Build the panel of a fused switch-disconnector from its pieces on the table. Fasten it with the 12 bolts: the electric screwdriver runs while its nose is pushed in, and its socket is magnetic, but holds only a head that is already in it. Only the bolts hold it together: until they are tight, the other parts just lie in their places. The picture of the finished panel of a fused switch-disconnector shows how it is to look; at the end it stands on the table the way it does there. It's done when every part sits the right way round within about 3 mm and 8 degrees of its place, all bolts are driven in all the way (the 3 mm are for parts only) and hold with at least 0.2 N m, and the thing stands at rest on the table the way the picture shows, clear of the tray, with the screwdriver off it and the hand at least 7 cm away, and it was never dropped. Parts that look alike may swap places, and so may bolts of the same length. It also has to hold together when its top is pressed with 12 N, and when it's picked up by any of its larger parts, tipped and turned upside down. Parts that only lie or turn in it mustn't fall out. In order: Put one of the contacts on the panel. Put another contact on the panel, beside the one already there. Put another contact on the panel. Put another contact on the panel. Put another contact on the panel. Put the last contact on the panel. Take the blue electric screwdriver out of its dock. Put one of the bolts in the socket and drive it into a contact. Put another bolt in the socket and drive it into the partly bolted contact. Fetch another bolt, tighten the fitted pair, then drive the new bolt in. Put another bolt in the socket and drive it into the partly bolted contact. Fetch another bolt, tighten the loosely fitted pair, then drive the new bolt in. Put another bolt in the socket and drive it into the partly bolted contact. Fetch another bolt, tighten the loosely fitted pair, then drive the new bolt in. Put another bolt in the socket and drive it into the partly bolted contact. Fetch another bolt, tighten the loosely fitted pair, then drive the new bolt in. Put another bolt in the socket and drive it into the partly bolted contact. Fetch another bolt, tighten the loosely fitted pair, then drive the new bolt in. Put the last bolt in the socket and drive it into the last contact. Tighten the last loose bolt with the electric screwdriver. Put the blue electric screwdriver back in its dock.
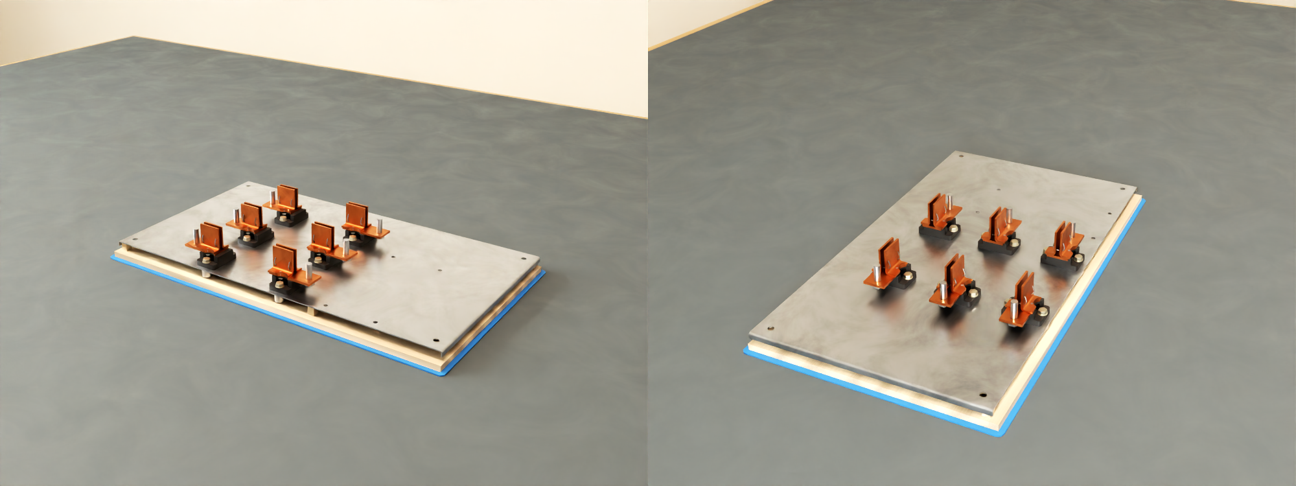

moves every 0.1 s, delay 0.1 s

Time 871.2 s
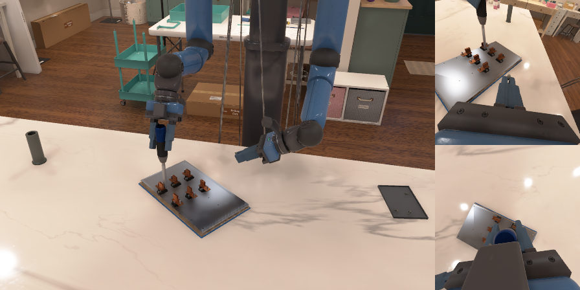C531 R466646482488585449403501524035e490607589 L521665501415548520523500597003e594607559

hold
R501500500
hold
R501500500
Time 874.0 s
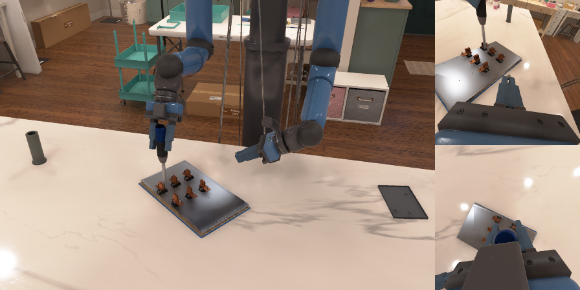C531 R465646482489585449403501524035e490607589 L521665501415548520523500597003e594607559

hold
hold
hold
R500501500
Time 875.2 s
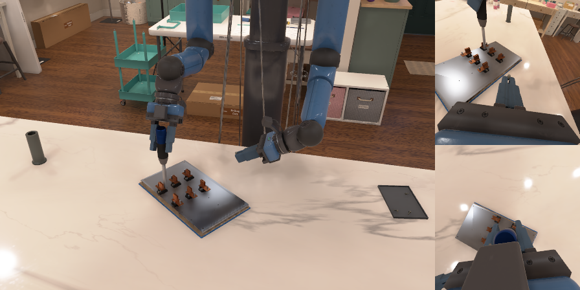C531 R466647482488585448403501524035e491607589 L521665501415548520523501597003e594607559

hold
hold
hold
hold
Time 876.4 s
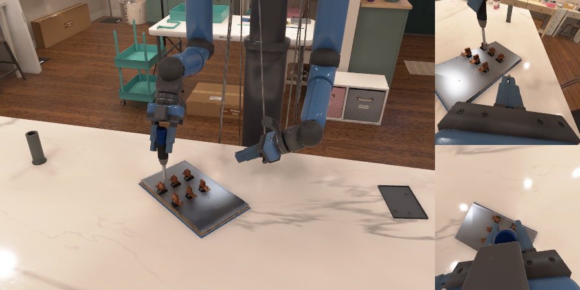C531 R466648482488585449403501524035e491607589 L521665501415548520523501597003e594607559

hold
hold
hold
hold
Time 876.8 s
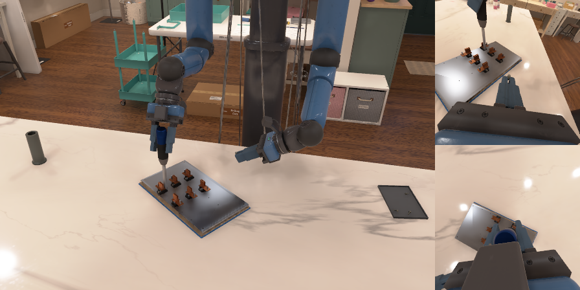C531 R466648482488585449403501524035e491607589 L521665501415548520523501597003e594607559

hold
hold
hold
hold
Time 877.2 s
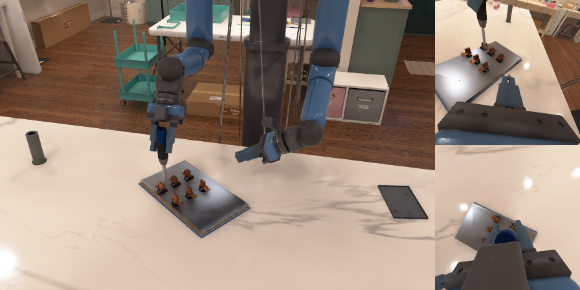C531 R466648482488585449403501524035e491607589 L521665501415548520523501597003e594607559

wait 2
R500502500
R500501500
R500500500
R500499499
hold
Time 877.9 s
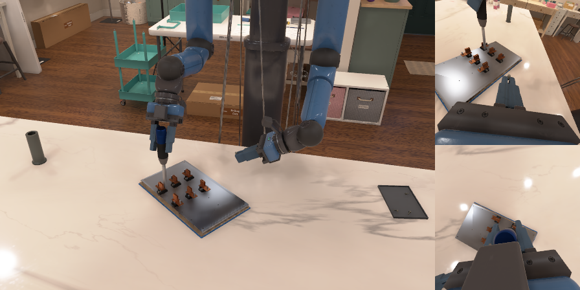C531 R466647482488585449403501524035e491607589 L521665501415548520523500597003e594607559

R500500500
hold
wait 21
R500499500
R500498500
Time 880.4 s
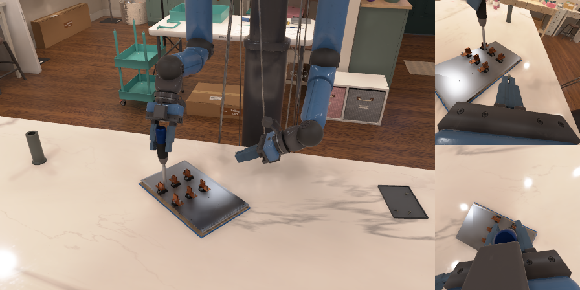C531 R466647482488585449403501524035e491607589 L521665501415548520523500597003e594607559

R500496500
R500494500
hold
R500496501
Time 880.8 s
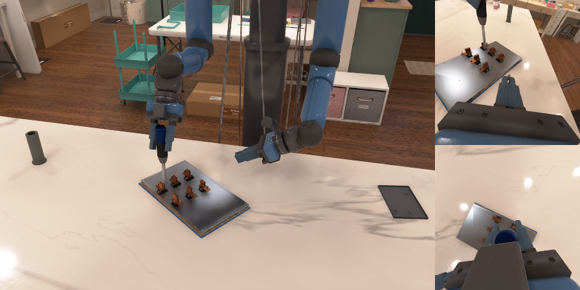C531 R466646481488585449403501524035e490607589 L521665500415548520523500597003e594607559

hold
hold
hold
hold
hold
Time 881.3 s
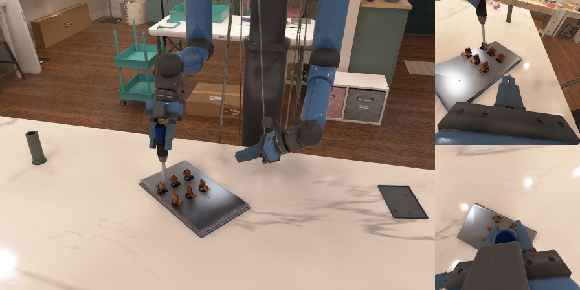C531 R466645482488585449403501524035e491607589 L521665501415548520523500597003e594607559

hold
hold
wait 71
R500495500
R500486500
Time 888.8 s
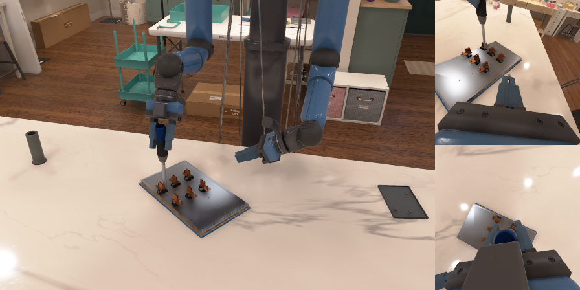C531 R466645482488585449403501524035e490607589 L521665501415548520523500597003e594607559

R502478501
R508472503
R519471506
R534475510
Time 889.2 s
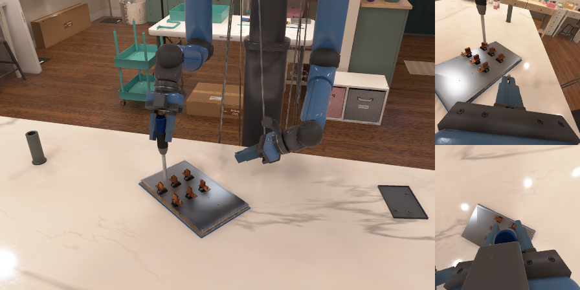C531 R467637482488585449403501524035e490607588 L521665501415548520523500597003e594607559

R544480514
R546482514
R545483514
R545482513
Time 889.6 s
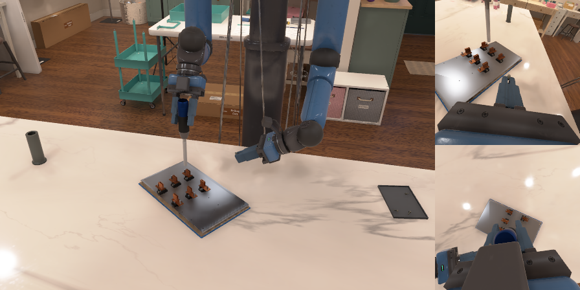C531 R484627487488585449403501524035e490607592 L521665501415548520523500597003e594607559

R546481512
R546482511
R544485511
R539489510
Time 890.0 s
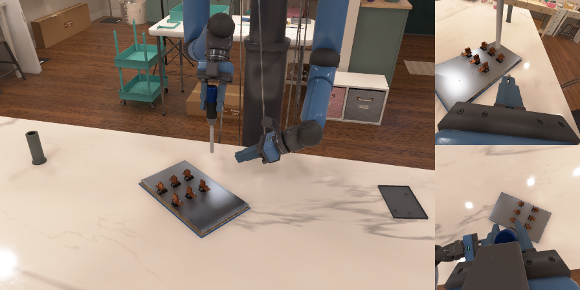C531 R504620493488585449403501524035e488607590 L521665501415548520523500597003e594607559

R531492508
R522498506
R513501504
hold
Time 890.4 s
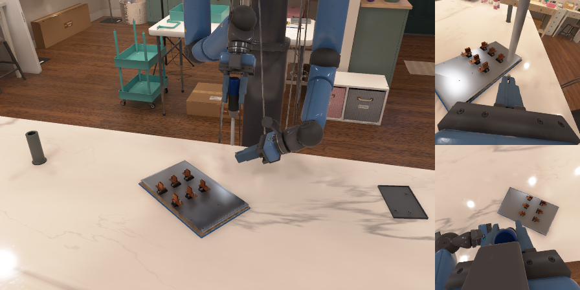C531 R518617496488585449403501524035e490607586 L521665501415548520523500597003e594607559

hold
hold
hold
R501499501
hold
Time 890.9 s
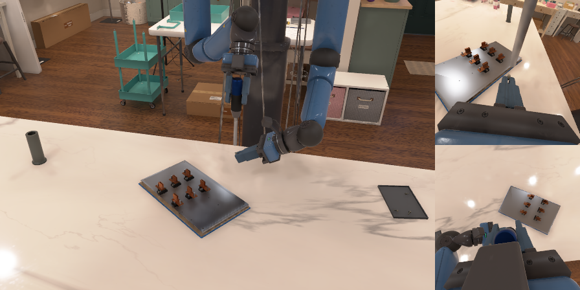C531 R519617497488585449403501524035e490607586 L521665501415548520523500597003e594607559

hold
hold
hold
hold
R500499500
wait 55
R501502500
R502508500
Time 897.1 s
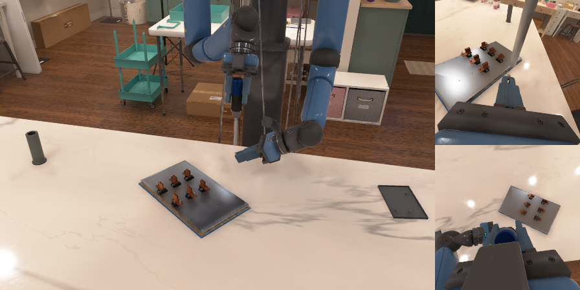C531 R519617497488585449403501524035e490607586 L521665501415548520523500597003e594607559

R502512500
R502511500
R501508500
R500505500
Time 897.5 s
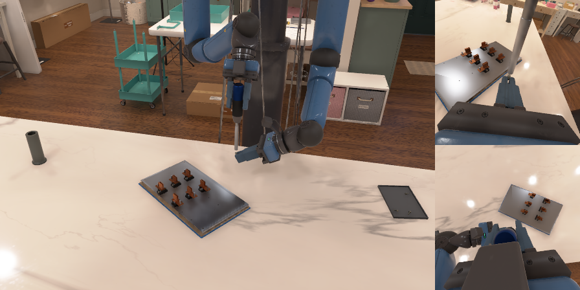C531 R520622497488585449403501524035e489607587 L521665501415548520523500597003e594607559

R500504501
R500503501
R500503500 L500499500501500503500
L499499501502500509500
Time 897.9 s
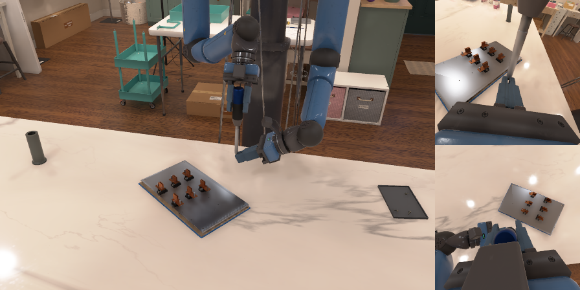C531 R520624497488585449403501524035e488607588 L521665501415548520523500597003e594607559

L498499501503500515509
R500501500 L498498501504500516500
L498498500504500516500
L498498500504500516500
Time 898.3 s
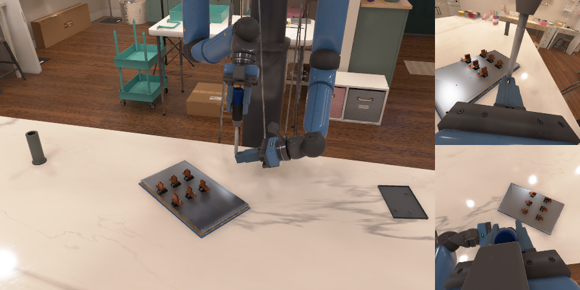C531 R520624497488586450403501524035e488607588 L520665501407531522523500597003e593607555

L498498501504501516500
L499498501504501516500
R500500500 L499498500503500514500
R500498500
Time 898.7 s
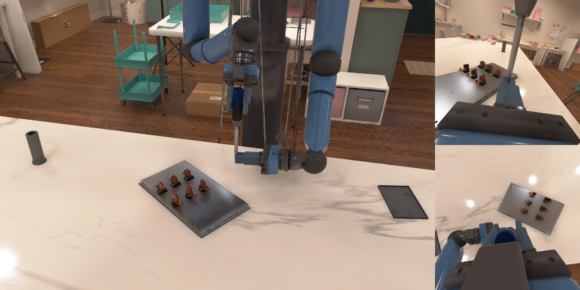C531 R520624497488585449403501524035e488607588 L520665501403506524524500597003e590605543

R499497501 L500498501501500502500
hold
hold
R499500500
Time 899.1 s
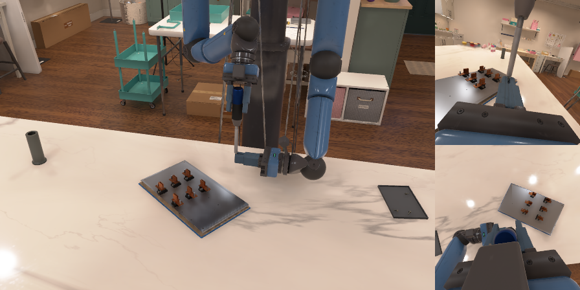C531 R519624497488586449403501524035e488607589 L520664501403499523523500597003e589604538

R499502500
R499503500
R500504500
R500505500
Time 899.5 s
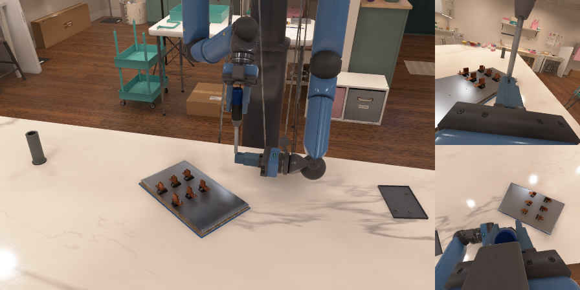C531 R519624497489586450403502524035e488607589 L520665501403500523523500597003e589604538

R500504501 L500498500
R499504501
R499504500
R500503500
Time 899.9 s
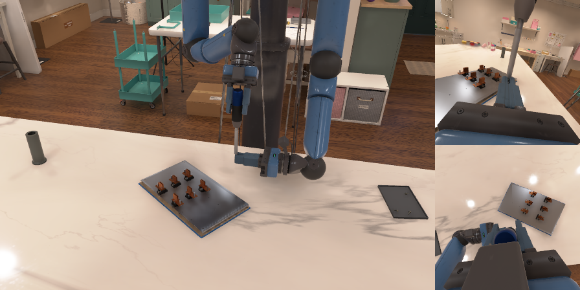C531 R519625497489585449403501524035e488607589 L520665501403500523523500597003e589604538

hold
hold
R500499500 L500500500
hold
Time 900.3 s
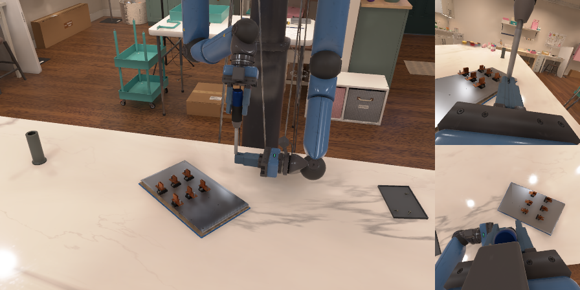C531 R519625497489586450403501524035e488607589 L520665501403500523523499597003e589604538

hold
R500501501
hold
L500498501
hold
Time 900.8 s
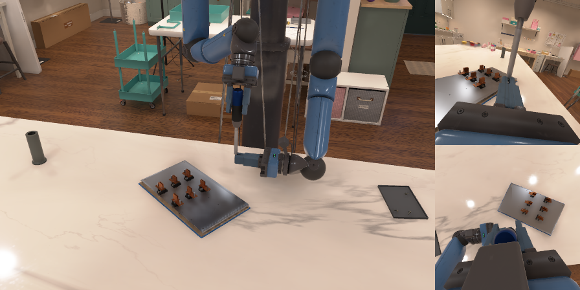C531 R519625497488585449403501524035e488607589 L520665501403500523523500597003e589604537

hold
hold
L500498499
L500497499
R500499501 L500497500
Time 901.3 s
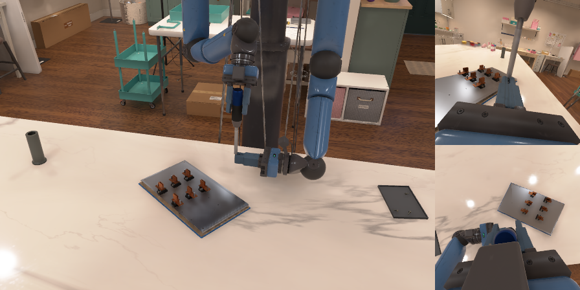C531 R519625497488585449403501524035e488607589 L520665501403500523523500597003e589604538

R500498501
hold
hold
hold
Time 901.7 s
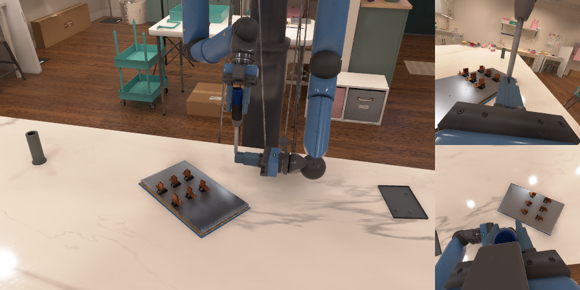C531 R519624497488585449403501524035e488607589 L520664501403500523523500597003e589604539

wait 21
L500499500500500500515
L500499500500500500511
hold
hold
R500499500
hold
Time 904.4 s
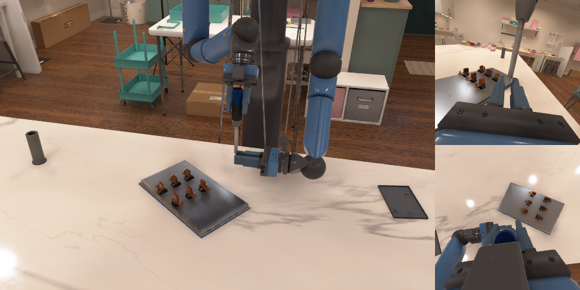C531 R519625497488586450403501524035e488607589 L520664501403500523523500597017e589604539

hold
hold
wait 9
R500493500
R499486500
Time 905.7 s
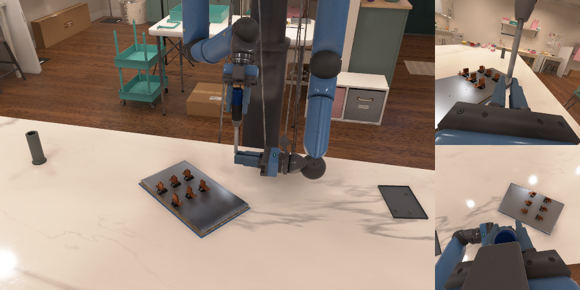C531 R519625497488585449403501524035e488607589 L520664501403500523523500597014e589604539

R490489494
R479498486 L501500500
R470507479 L507500499
R464512476 L516500497500500500497
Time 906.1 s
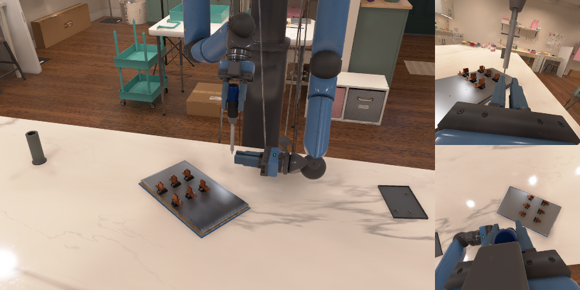C531 R515621494489586449403501524035e489607587 L520664501403500523523500597014e589604539

R461513475 L528502495501499495509
R460512475 L538504493501497488500
R464510478 L546505494502496482497
R470509482 L551505495502495478497
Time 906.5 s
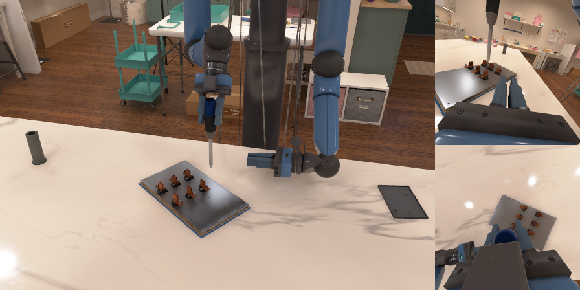C531 R498627483489586450403501524035e490607585 L531665499403508521521497598013e593606544

R480509488 L552507495502494476500
R488510493 L553508494503494475500
R494511496 L554508493503494475500
R497512498 L555508493503494475500
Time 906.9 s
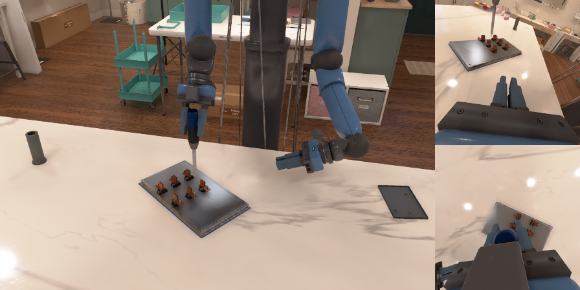C531 R488632477488585449403501524035e490607582 L554668496410541514510488599010e595607557

R499512500 L555508493503495475500
R500511501 L556507492503495475500
R500507501 L557506492502495474500
L558506493502494474500
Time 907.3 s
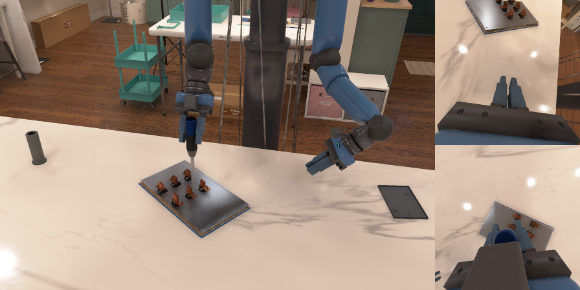C531 R487638476488585449403501524035e490607584 L579671493429570509495483598010e595607560

L558506495503494474500
L559505495503494474500
L559505495503495474500
L559505494503495474500
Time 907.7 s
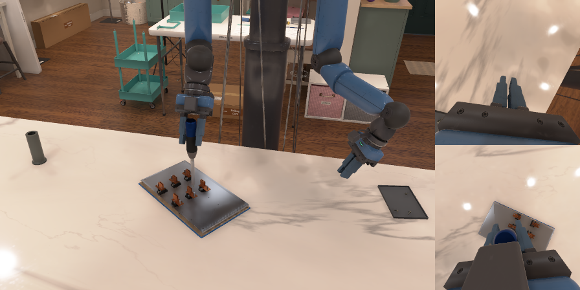C531 R487638476488585449403501524035e490607584 L604674490460591507480484597010e595607558

L559503493502495474500
L559502494502494474500
L559501495503494474500
L557501495503495475500
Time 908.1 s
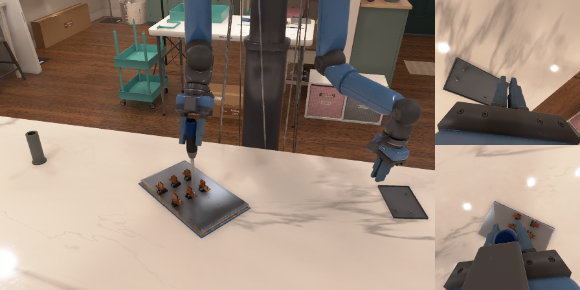C531 R487638476488585449403501524035e490607584 L630676488496600509466490594010e598607554

L548504494502496479500
L536508495501497483500
L522511496501498489500
L509513498500499495500
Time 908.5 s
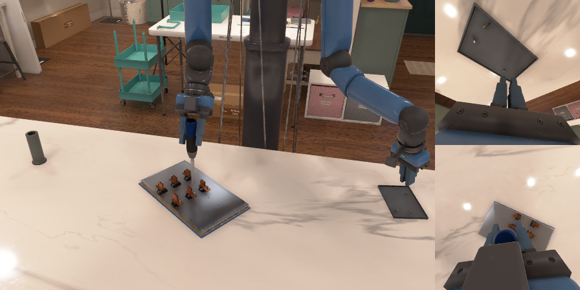C531 R487638476488585449403501524035e490607584 L651678486525596513458499591010e600606548

L502508499
L500503501
hold
hold
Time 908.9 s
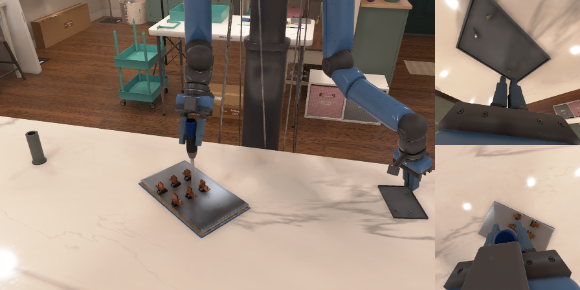C531 R487638476488585449403501524035e490607584 L653681485529595513457501590010e601606547

hold
hold
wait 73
R500502500 L500502500
R500506500 L501505500
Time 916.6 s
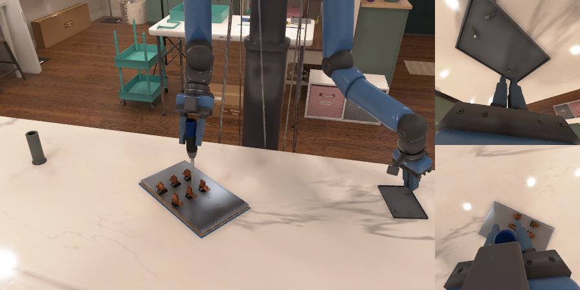C531 R487638476488585449403501524035e490607584 L653681485529595513457501590010e601606547

R500507500 L501505500
R500506500 L501504500
R500505500 L500504500
R500505501 L500504500
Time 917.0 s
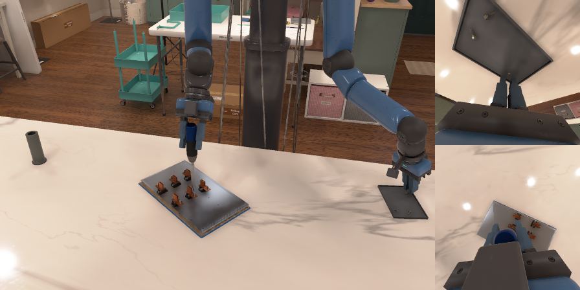C531 R487642476488585449403501524035e490607584 L653684485529595513457501590010e602606546

R500504501 L500503500
R500502501 L500502500
R500501501 L500502500
L500502500
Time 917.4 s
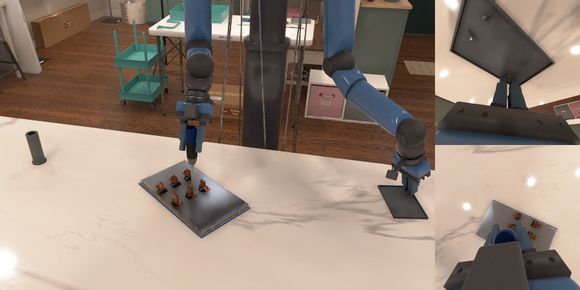C531 R487644476488585449403501524035e490607585 L653685485529595513457501590010e602605545

R501500500 L500502500
R501500500 L501502500
hold
R501500501 L500501500
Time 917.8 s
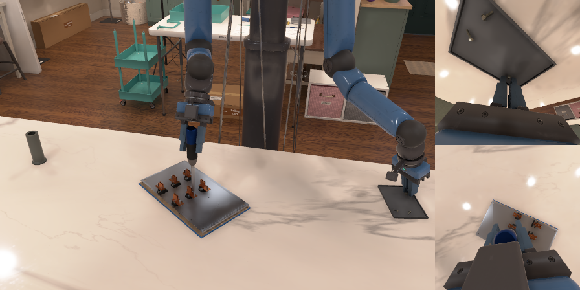C531 R487644476488585449403501524035e490607585 L653686485529595513457501590010e602605545

hold
R500499501
R499499501
hold
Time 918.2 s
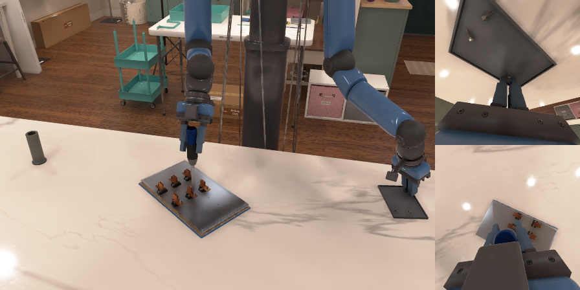C531 R487644476488585449403501524035e490607585 L653686485529595513457501590010e602605545

hold
R500499499
R501499498
R502499498
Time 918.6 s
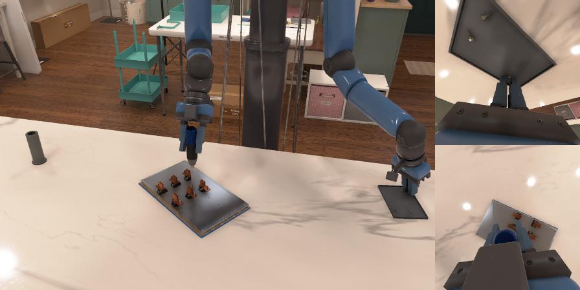C531 R487644476488585449403501524035e490607585 L653686485529595513457501590010e602605545

hold
R501499501
R500499503
R500500503
